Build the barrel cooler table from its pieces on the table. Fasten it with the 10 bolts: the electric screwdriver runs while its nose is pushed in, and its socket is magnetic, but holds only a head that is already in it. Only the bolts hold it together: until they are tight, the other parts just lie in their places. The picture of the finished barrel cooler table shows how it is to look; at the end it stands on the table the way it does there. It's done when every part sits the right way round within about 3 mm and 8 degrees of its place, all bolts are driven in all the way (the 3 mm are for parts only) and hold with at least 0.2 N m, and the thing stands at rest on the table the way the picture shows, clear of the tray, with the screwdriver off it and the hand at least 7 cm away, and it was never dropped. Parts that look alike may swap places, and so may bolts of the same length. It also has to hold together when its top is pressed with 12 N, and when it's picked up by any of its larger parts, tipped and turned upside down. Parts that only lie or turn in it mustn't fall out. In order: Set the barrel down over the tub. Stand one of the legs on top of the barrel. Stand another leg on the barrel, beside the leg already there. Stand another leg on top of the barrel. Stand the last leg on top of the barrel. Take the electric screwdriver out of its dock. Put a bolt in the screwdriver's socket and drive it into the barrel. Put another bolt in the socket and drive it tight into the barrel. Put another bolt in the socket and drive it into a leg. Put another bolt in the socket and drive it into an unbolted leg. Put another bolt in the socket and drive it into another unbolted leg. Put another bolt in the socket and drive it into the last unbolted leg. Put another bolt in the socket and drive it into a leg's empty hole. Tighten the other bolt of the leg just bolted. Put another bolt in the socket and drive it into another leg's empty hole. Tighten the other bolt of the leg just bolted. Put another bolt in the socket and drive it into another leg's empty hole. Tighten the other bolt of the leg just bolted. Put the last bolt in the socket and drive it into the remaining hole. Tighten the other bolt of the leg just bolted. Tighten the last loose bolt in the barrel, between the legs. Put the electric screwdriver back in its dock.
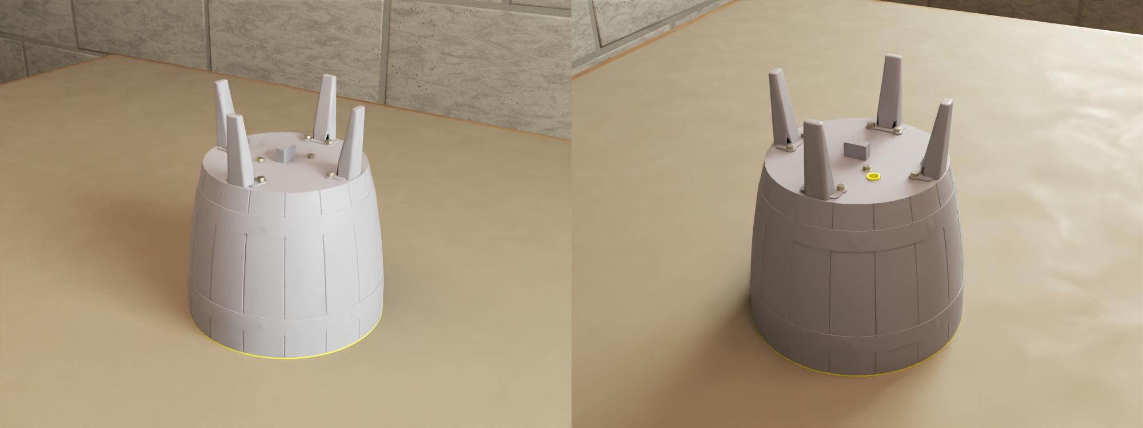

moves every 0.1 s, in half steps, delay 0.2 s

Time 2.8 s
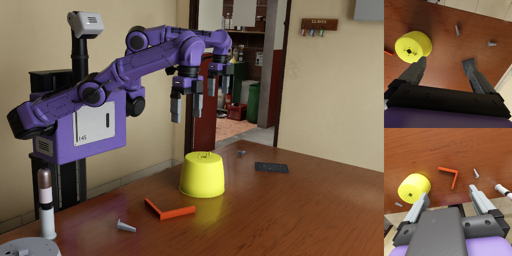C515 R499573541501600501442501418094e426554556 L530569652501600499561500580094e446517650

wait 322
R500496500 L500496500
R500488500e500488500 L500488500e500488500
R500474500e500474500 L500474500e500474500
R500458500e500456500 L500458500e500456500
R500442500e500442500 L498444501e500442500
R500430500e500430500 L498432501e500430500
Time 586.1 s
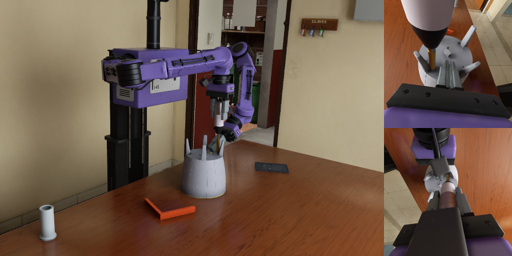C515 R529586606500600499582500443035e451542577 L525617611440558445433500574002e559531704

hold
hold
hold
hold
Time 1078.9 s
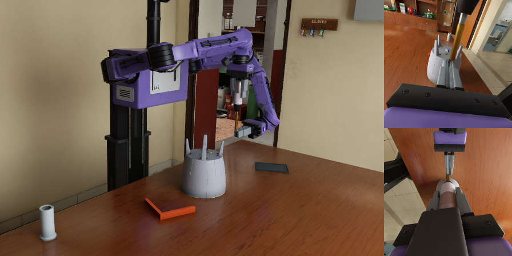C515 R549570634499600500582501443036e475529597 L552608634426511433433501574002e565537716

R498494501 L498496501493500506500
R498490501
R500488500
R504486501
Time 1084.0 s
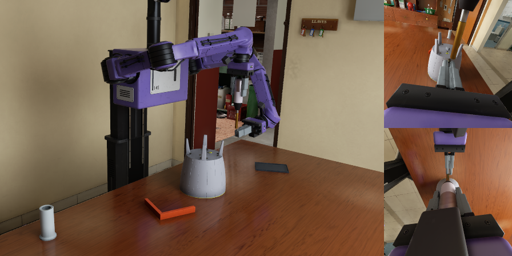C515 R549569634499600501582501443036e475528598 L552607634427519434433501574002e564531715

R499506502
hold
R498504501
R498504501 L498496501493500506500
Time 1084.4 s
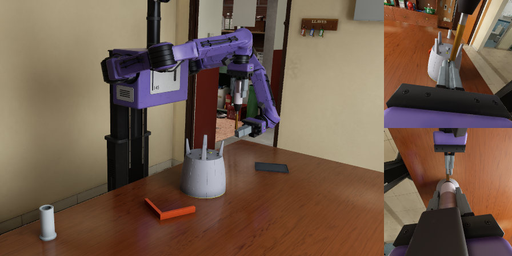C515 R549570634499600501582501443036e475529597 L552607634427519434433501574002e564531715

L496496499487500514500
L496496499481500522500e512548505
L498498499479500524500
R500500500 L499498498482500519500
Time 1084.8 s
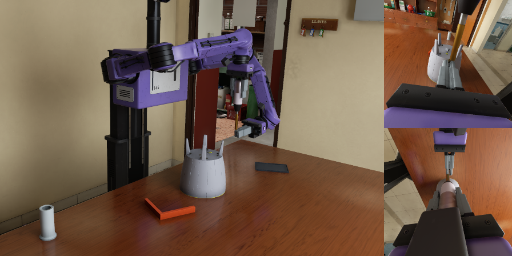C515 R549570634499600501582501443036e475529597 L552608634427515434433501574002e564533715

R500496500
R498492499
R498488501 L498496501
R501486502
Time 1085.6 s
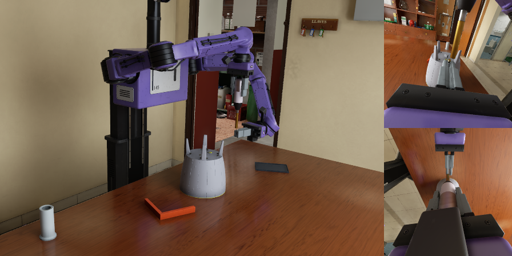C515 R549568634499600501582502443036e476528598 L551607633426501433433501574002e566541716

hold
R502494501
hold
hold
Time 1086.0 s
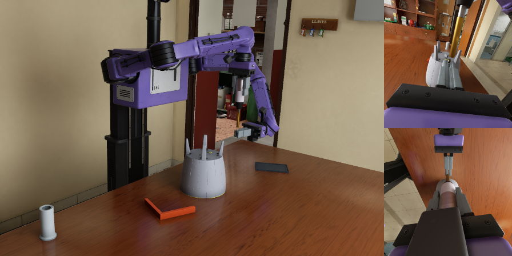C515 R551568635499600501582501443036e476527599 L551607633426501433433501574002e566541716

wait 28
R496496501
R491498498 L500500500506500492500
R487498497 L501500502511500487500
R487498497 L501498502518500481500
R491498498 L501498504518500481500
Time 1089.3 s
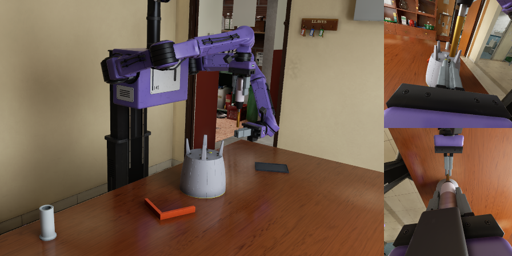C515 R551567635499600500582501443036e476527599 L551608633426502433433501574002e566540716

R496500499 L501498502514500484500
R498504499
R500506500
R500508500
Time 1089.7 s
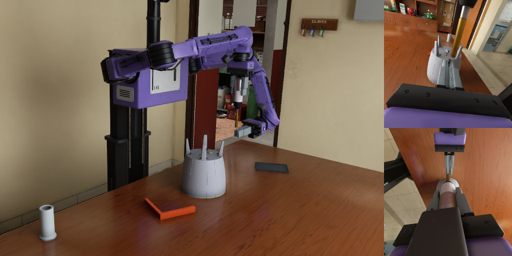C515 R549567634499600501582501443036e475527598 L552607634427515434433501574002e564533715

R500506500
R498506501
R498504501
R498504501
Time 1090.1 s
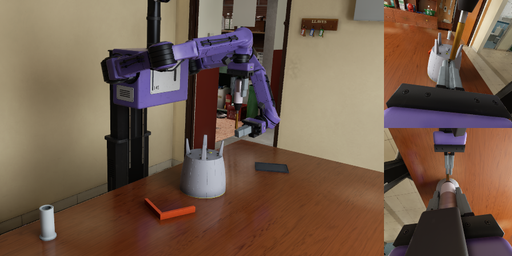C515 R549569634499600501582501443036e475528598 L552607634427518434433501574002e564532715

R498504501
R500506500 L500498500499500502500
L499496498492500508500
L498496499487500514500
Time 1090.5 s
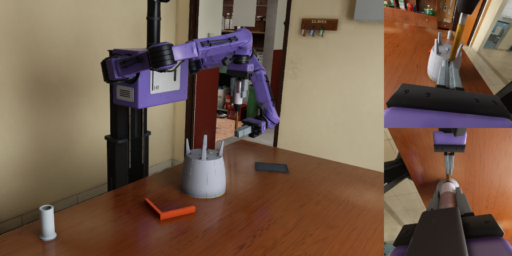C515 R549570634499600501582501443036e475529597 L552608634427518434433501574002e564532715

L498496499482500519500
L498496499480500520500
R498500501 L498498499486500516500
R498496501
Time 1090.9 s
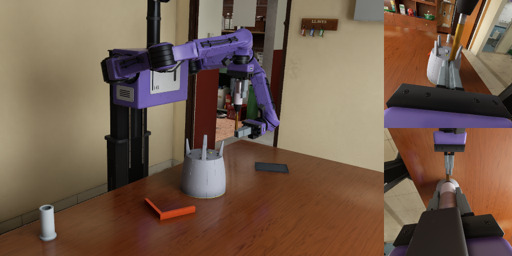C515 R549570634499600501582501443036e475529597 L552608634426509433433500574002e566538716

R498490501
R498488501
R502486501 L499498502
R507486502
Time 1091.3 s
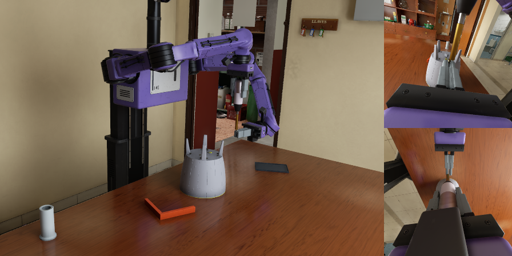C515 R549570634499600500582501443036e475529597 L551608633426502433433501574002e566541716

R509488504
R509492504
R507494504
R504494501
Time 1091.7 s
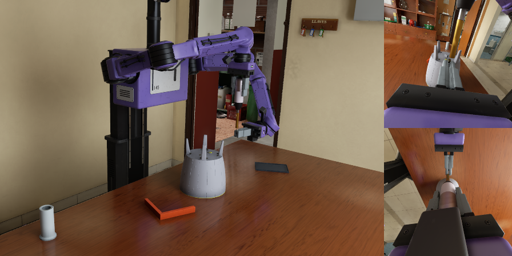C515 R550568634499600501582502443036e476527598 L551607633426501433433501574002e566541716

R500494500
hold
hold
hold
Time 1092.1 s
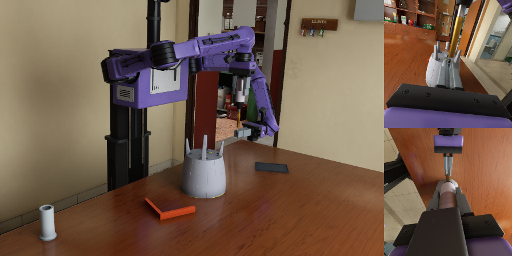C515 R551567634499600501582501443036e477527599 L551607633426502433433500574002e566541716

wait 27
R498498501 L500500500501500498500
R491498498 L501500502511500487500
R485498498 L503500503519500478500
R485500498 L503498503518500481500
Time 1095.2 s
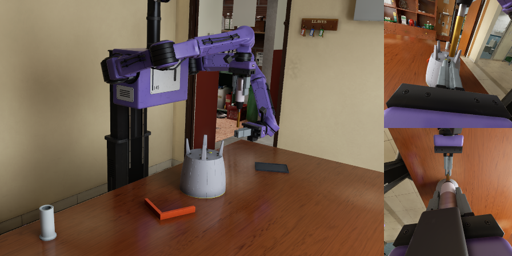C515 R551567634499600501582501443036e477527599 L551608633426502433433501574002e566541716

R489504499 L501498502511500487500
R496506501
R501508502 L500500500
R501508502
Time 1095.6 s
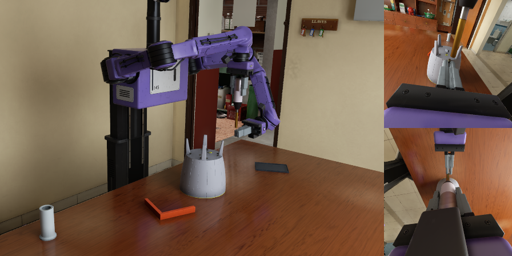C515 R549568634499600501582501443036e475528598 L552607634427515434433501574002e565533716

R500506500
R498504501
R498504499
hold
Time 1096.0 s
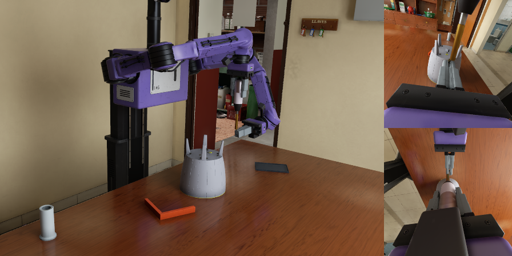C515 R549570634499600501582501443036e475528597 L552607634427515434433501574002e565533715

R500504500 L500498500497500505500
L498496499487500514500
L498496499479500522500
R500498500 L498496501480500520500
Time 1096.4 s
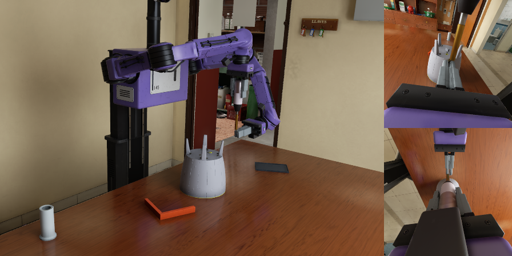C515 R549570634499600501582502443036e475529597 L552608634427515434433500574002e565533715

R500494500
R498490501
R498488501 L498498501
R501486502
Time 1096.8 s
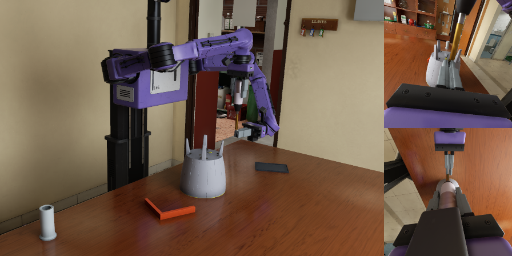C515 R549570634499600501582501443036e475529597 L552608634426502433433501574002e566541717

R507486502
R509488504
R512492505
hold
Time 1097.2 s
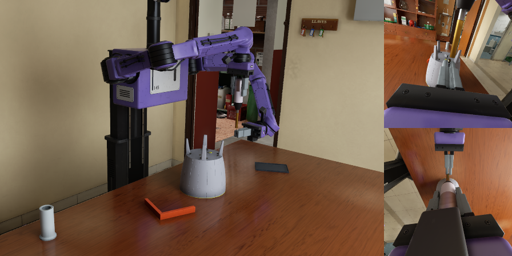C515 R550568634499600501582501443036e476528598 L551607634426501433433501574002e567541717

L498498501
R500496500
hold
hold
hold
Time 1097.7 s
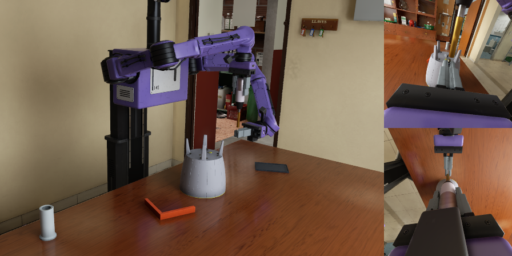C515 R551568635499600501582501443036e477527599 L551607634426501433433501574002e566541717

R498496501
hold
hold
hold
L500500500
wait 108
R495498497 L500500500505500495500e494480493
R488502495 L501500502511500487500
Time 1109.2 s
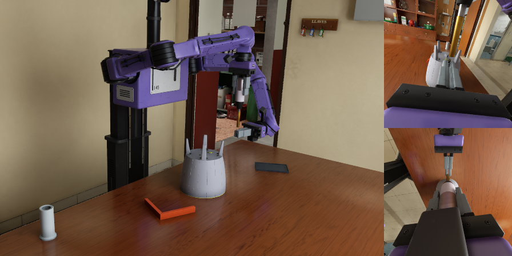C515 R551567635499600501582501443036e477527599 L552607634426501433433501574002e566541717

R488504495 L501500502513500486500
R489506497 L501498502
R494506500
R498506501
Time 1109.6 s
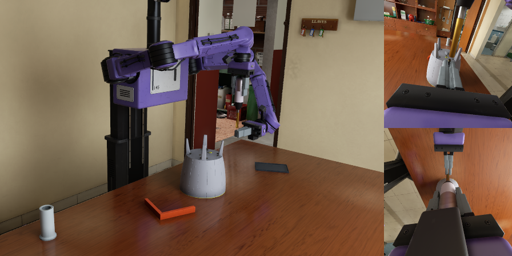C515 R550568634499600501582501443036e476527598 L552607634426509433433501574002e566537716

R501506502
R500504500 L500500500
R500504500
R500504500
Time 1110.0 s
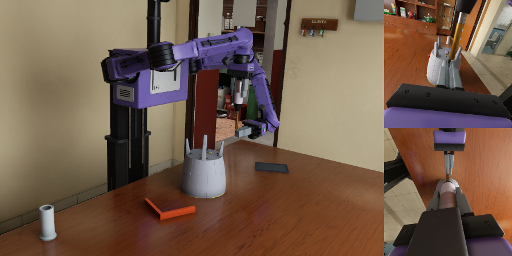C515 R549569634499600501582501443036e475528597 L552607634426510433433501574002e565536716

R500504500
R500506500
L498496499493500506500
R498506501 L498496499487500514500
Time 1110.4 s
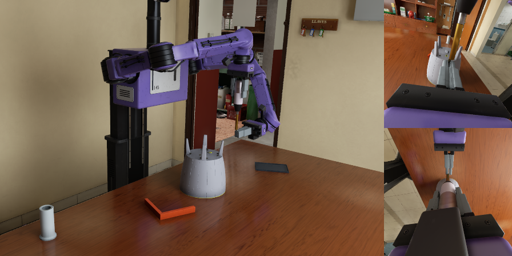C515 R549570634498600501582502443036e476528598 L552608634426511433433501574002e565536716

L498496499487500514500
hold
hold
hold
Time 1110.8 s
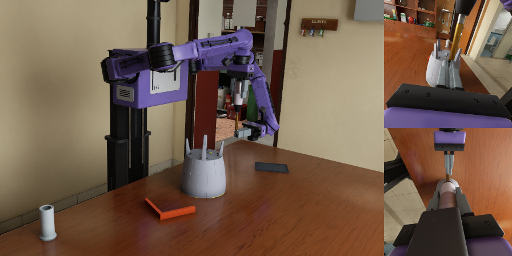C515 R549570634499600501582501443036e475529597 L552608634426504433433501574002e566540716

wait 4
L498496501
R498500501
R498496501
R498494501
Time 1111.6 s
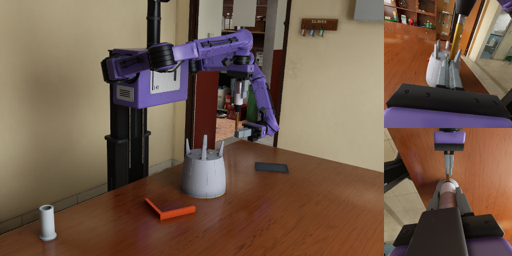C515 R549570634499600501582501443036e475529597 L552608634426503433433501574002e566541716

R501492502
R503490503
R507488504
R509488504
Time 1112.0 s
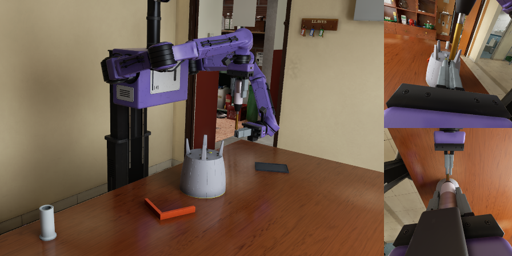C515 R549570634499600500582501443036e475528597 L552608634426502433433501574002e566541716

R509490504
hold
hold
R500496500
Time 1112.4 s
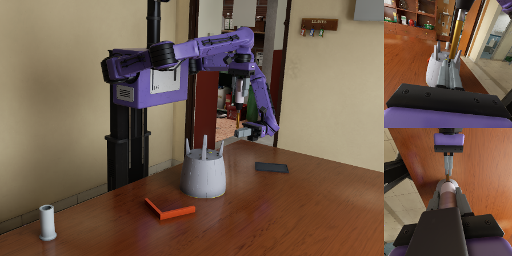C515 R551568635499600501582502443036e477527599 L552607634426502433433501574002e566541717

R500494500
hold
L500498500
hold
